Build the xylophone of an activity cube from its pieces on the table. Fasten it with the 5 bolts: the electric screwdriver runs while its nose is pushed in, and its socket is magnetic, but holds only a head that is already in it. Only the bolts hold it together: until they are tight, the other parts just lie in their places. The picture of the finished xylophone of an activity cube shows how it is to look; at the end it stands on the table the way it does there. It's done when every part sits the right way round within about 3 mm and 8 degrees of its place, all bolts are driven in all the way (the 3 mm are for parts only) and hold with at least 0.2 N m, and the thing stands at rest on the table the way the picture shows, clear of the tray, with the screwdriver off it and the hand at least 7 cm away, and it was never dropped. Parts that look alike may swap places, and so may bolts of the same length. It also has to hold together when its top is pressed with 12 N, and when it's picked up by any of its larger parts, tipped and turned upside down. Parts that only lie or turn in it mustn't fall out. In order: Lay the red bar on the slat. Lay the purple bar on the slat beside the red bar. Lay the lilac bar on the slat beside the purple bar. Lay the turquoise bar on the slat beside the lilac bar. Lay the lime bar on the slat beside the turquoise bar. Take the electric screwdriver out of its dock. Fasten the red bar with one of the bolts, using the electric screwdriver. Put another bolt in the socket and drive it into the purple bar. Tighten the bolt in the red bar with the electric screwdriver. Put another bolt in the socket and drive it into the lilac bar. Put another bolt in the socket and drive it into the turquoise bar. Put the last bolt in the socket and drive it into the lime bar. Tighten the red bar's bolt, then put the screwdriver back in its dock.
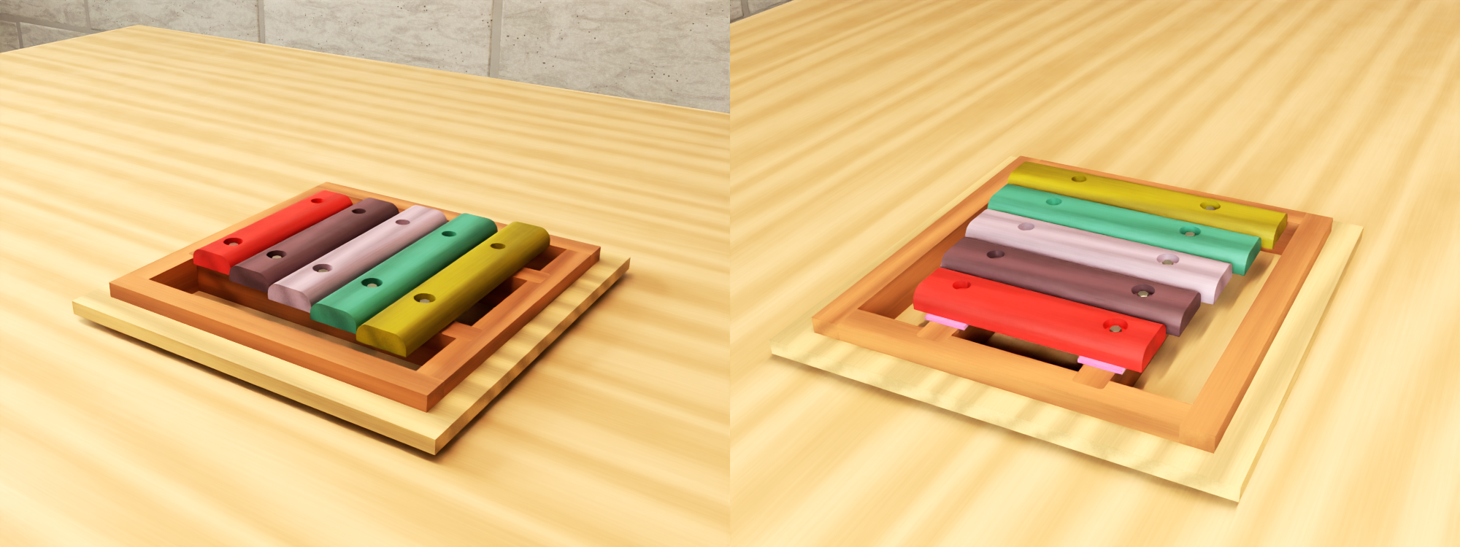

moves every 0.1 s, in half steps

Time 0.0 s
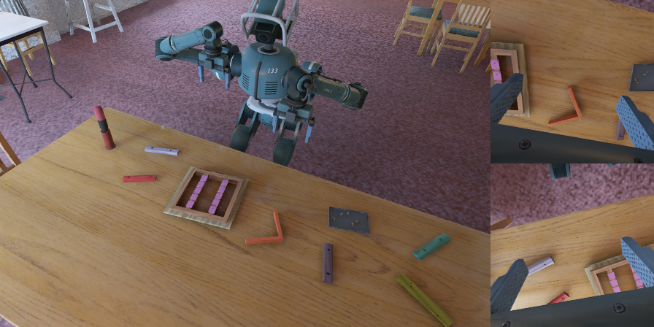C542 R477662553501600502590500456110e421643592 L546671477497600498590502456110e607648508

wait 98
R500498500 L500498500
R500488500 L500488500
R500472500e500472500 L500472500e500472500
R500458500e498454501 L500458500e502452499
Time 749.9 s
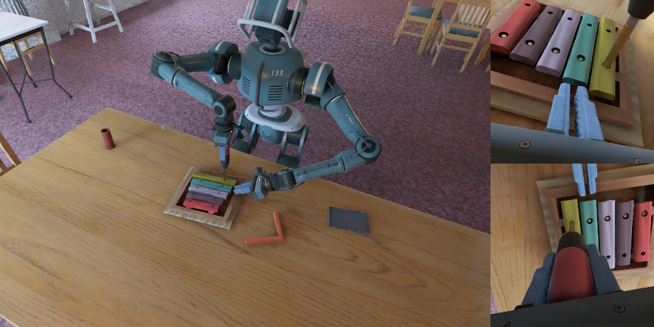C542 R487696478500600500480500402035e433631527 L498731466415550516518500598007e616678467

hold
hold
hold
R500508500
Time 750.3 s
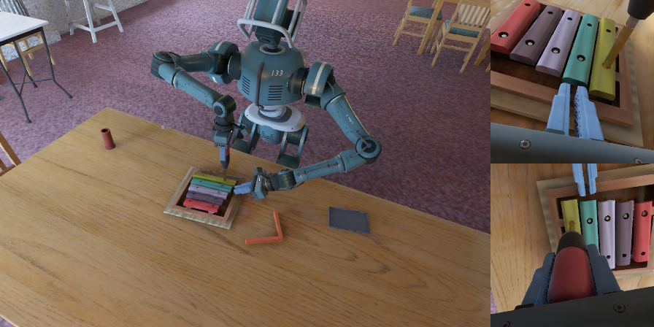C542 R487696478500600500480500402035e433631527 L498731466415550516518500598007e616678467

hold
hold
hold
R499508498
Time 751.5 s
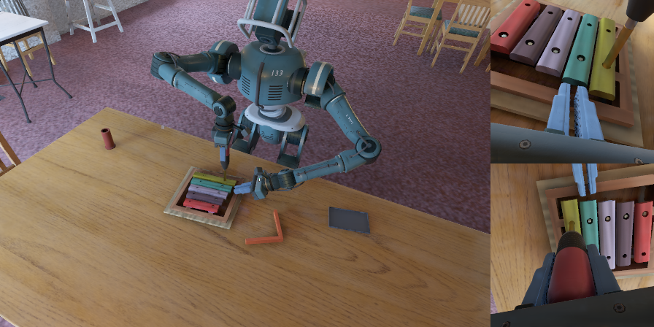C542 R487696478500600501481501402035e433631526 L498731466415550516518500598007e616678467

R500508500
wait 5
R500508500
hold
hold
hold
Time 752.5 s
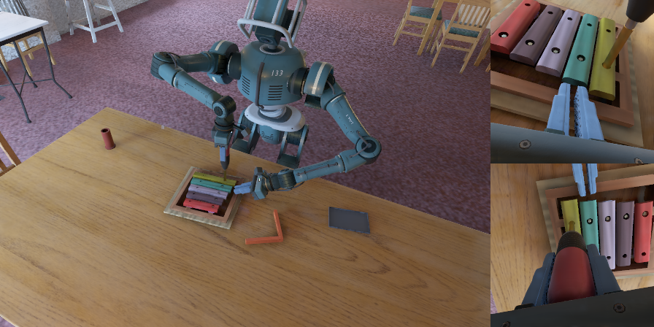C542 R487696478500600500480500402035e433631526 L498731466415550516518500598007e616678467

R500510500
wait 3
R499510498
hold
hold
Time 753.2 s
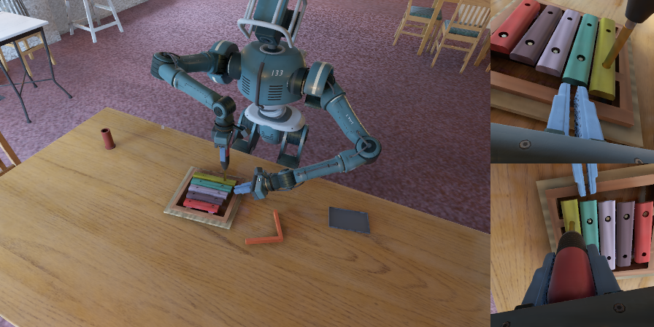C542 R487697478500600501480501402035e433631526 L498731466415550516518500598007e616678467

R500510500
hold
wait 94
R500508500
R500504500
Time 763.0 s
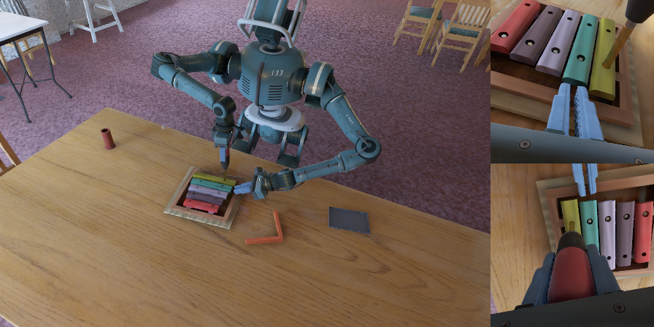C542 R487697478500600501480500402035e433631526 L498731466415550516518500598007e616678467

R500500500
R500498500
R499496498
R499494498
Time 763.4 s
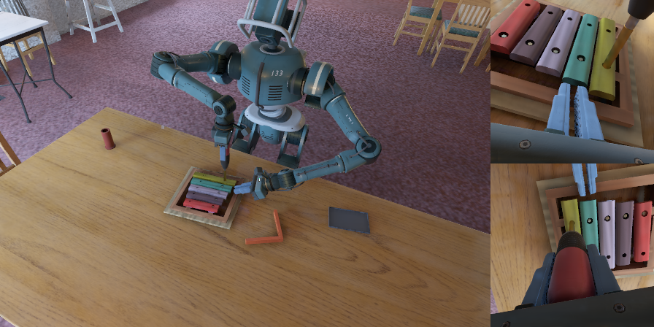C542 R487696478500600500480500402035e433631527 L498731466415550516518500598007e616678467

R499486498
R500474500e502482504
R498466501 L501498502
R496468502 L501484502
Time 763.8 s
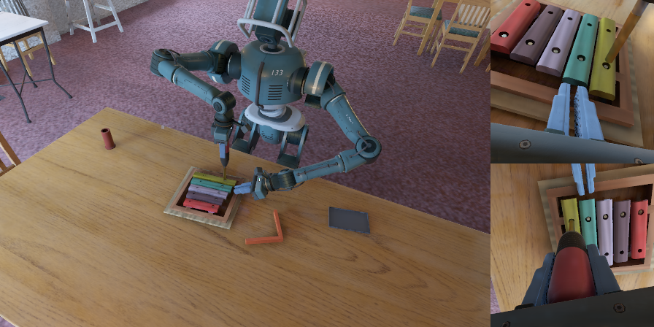C542 R487691478500600500480500402035e433628527 L498731466415550516518499598007e616678467

R490470503 L500472500
R482470504 L497466499
R473472504 L492468497498500496500
R463476507 L485474496499500494500
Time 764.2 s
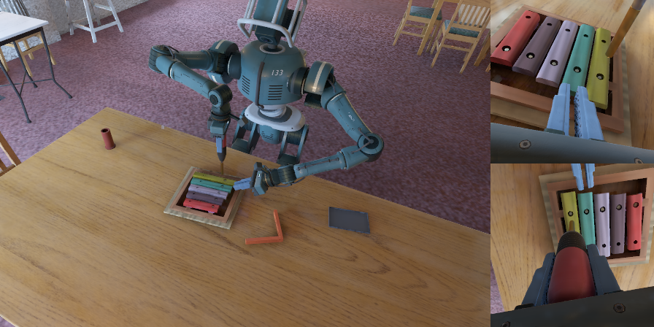C542 R483686479500600500480500402035e430626530 L497724466416551516518500598007e615672465

R453476510 L477478494500502491540e467458474
R445476512 L468482494498504487540
R437478513 L461484488496504482540
R426480517e463496547 L453488487496504479540
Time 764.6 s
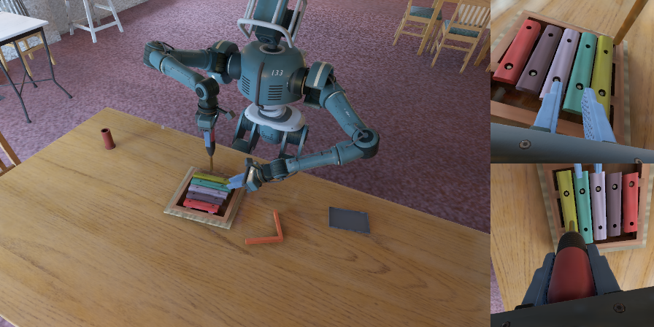C542 R472681481500600500480500402035e424626538 L490720464421559517520499598029e606663459

R415482518 L445492485497504477540
R407480520 L437494482496504475535
R402480520 L428498476496504470500
R398480520 L413500474495506467500
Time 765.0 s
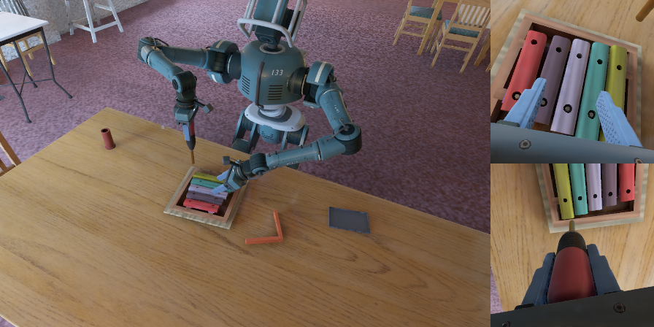C542 R453677485500600500480500402035e415627550 L477719460434573518523497597065e586656455

R404484519 L408500477494506465500
R417486517e481502543 L413500478496506469500
R429488515 L428502480496504475500
R441490512 L442504482497502481500
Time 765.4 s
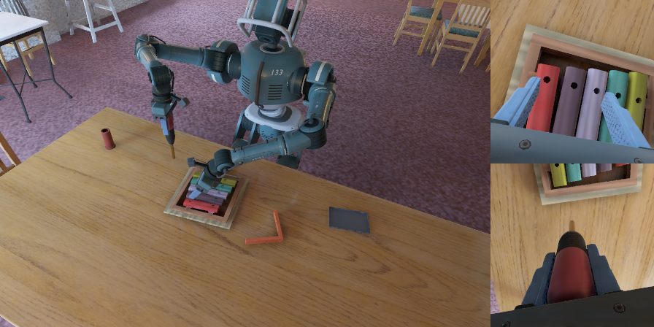C542 R434674489501600500480500402035e411628560 L459720456453586519527494596073e558654459

R457492508 L458506487496502488500
R471494505 L474510493
R484494504 L487514496499500498500
L494520496
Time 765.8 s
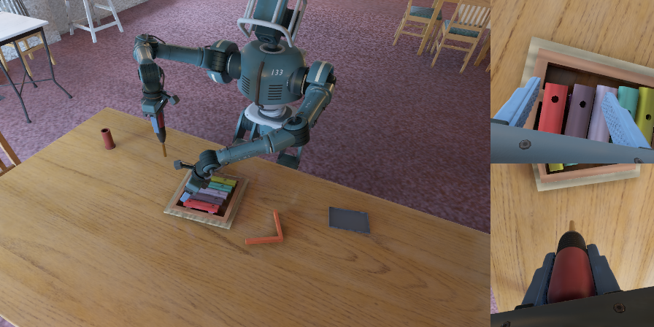C542 R427673490500600500480500402035e409629563 L452722454459589518527493596073e548656464

R498496501 L497518499
L500510500
L500502500
hold
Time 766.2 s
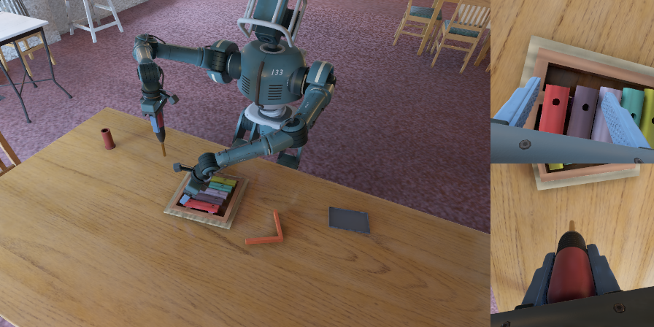C542 R427673490500600500480500402035e409629563 L452724454459589518527493596073e547658464

hold
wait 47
L499506503
L498514505
L498522505498500501500
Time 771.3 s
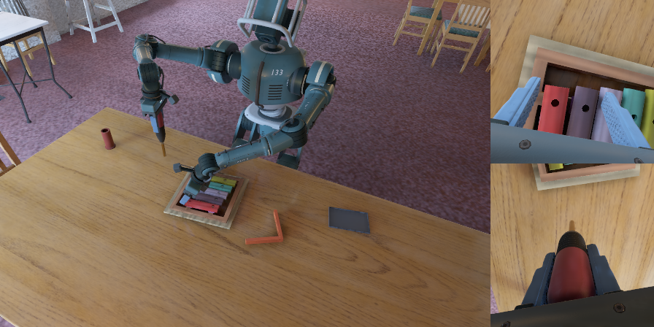C542 R427673490500600500480500402035e409629563 L452725454459589518527493596073e547659464

L500524504
L502520504
L501514502
L500508500
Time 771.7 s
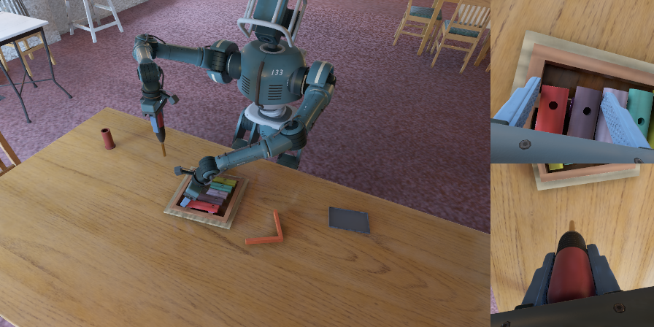C542 R427673490500600500480500402035e409629563 L452729455458589517527494596073e547661465

L500506500
L500506500
L500508500
L500510500
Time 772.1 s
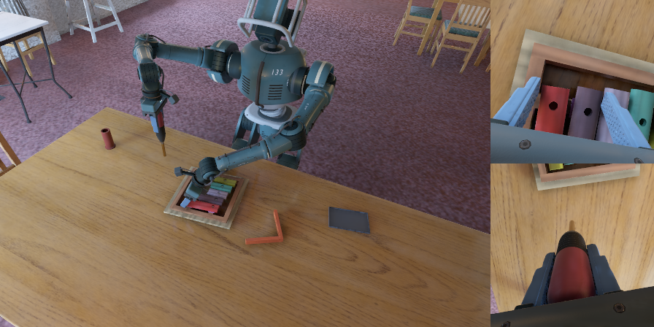C542 R427673490500600500480500402035e409629563 L452730455458589517527494596073e546662465

L500512500
hold
hold
L500512500
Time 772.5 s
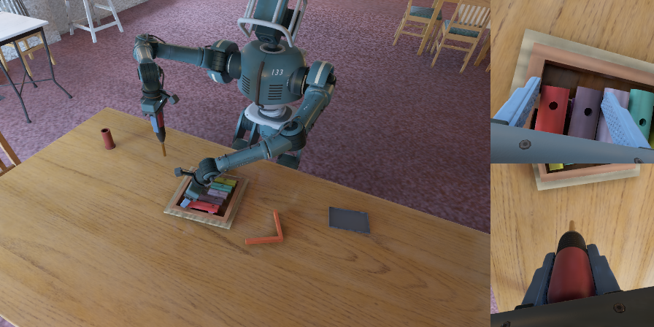C542 R427673491500600500480500402035e409629563 L452730455458589518527493596073e546662465

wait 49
L500516500
L500518500
L500520500
L501520502
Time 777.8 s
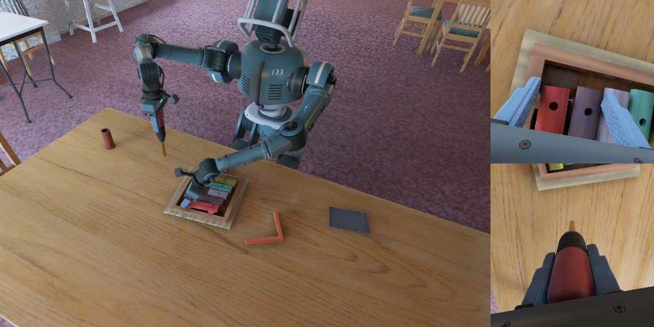C542 R427673491500600500480500402035e409629563 L452730455458589519527492596073e546662465

hold
L501520502496500500480
hold
hold
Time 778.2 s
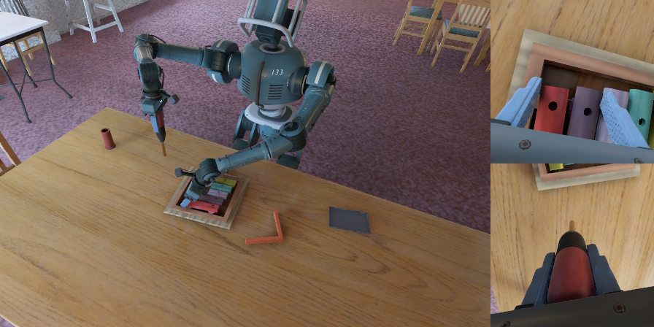C542 R427673491500600500480500402035e409629563 L452730455457588519527492596068e547662465

L500522500
hold
hold
hold
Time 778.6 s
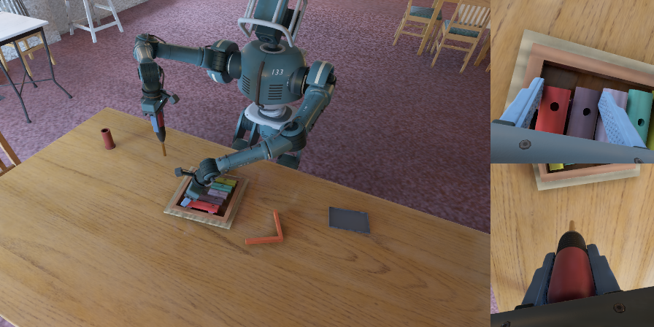C542 R427673491500600500480500402035e409629563 L452730455457588519527492596065e547662465

hold
hold
hold
hold
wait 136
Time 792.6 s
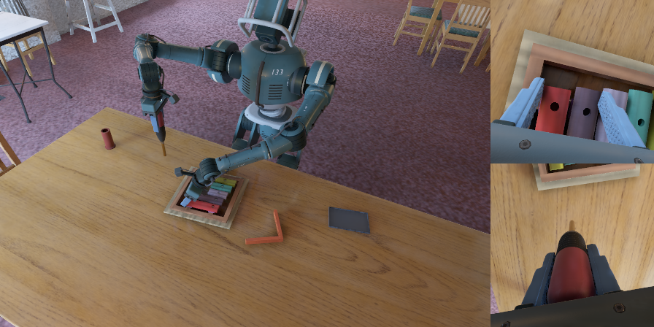C542 R427673491500600500480500402035e409629563 L452730455457588519527492596065e547662465

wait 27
L500526500
L501528502
hold
L503530505
L504532507
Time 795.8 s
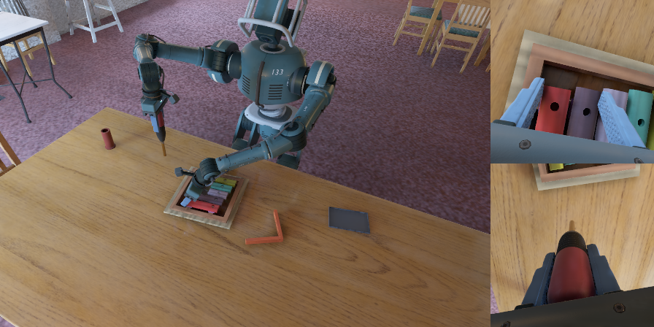C542 R427673491500600500480500402035e409629563 L452730455457588519527492596065e547662465

L504532509
L504534509
L504534509
L504534512
